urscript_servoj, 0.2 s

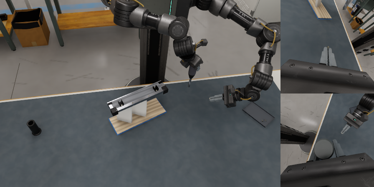R joints 106 -17 -97 63 -62 43 48, 437 212 295, -36 38 -85, 71 71 1, 37. L joints 69 61 -96 80 -54 48 -154, 459 350 73, -13 -81 -58, -98 3 17, 2. Torso joints 721. Base. Camera 1267 30 1099, -62 -6 -78, -10 99 1
servoj([1.8573, -0.3054, -1.6967, 1.0940, -1.0800, 0.7515, 0.8383]) # right
rq_move(169) # right
servoj([1.2130, 1.0607, -1.6671, 1.3932, -0.9408, 0.8418, -2.6870]) # left
rq_move(251) # left
set_torso([0.721])
set_base([0.000, 0.000, 0.0000])

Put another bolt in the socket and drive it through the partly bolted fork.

servoj([1.8577, -0.3039, -1.6957, 1.0953, -1.0802, 0.7520, 0.8384]) # right
rq_move(192) # right
servoj([1.0807, 0.9955, -1.5933, 1.3629, -0.8001, 1.0627, -2.7291]) # left
rq_move(255) # left
set_base([0.000, 0.000, -0.0002])
